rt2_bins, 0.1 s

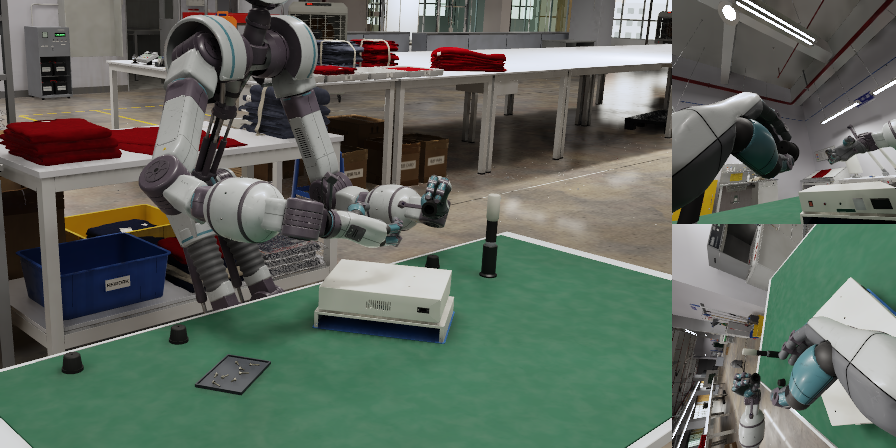R 734 -377 230, -26 97 0, 85 23 -47, 56, tips 21 20 153, 33 96 154, 9 96 155. L 717 -58 194, 30 -94 -18, -34 7 -94, 24, tips 21 -37 153, 33 -81 154, 9 -82 154. Base. Camera 1620 -2029 715, -50 83 -26, 85 52 3

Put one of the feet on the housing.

0 128 128 128 128 128 128 135 128 128 128 128 128 128 128 128 128 124 121 130 120 123 127 235 128 128 128 128 128 128 128 128 128 128 128 128
